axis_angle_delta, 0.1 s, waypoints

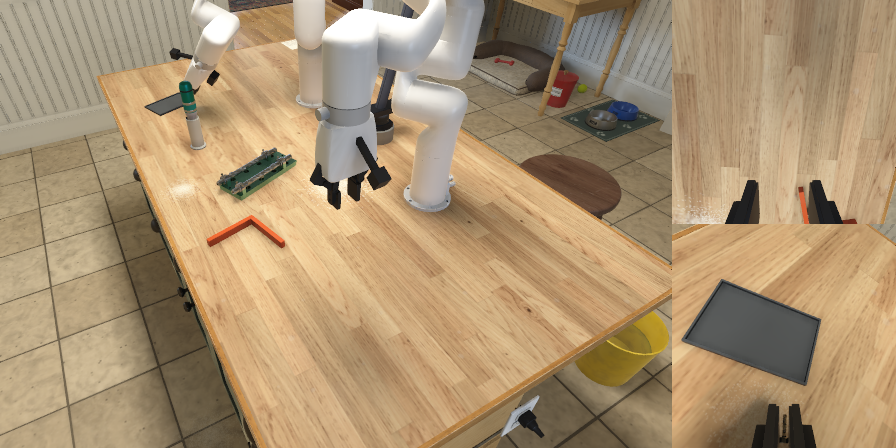R 441 -469 84, 22 -60 -77, -77 -59 24, 6. L 423 501 269, 0 0 -100, 100 7 0, 34. Camera 769 1074 771, -38 -65 -66, -87 50 0

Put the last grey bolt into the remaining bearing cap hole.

right position: -2.9 4.5 1.4; rotation: -0.10 0.62 0.78 12.8; gripper: 0.0
left position: 0.0 0.0 0.0
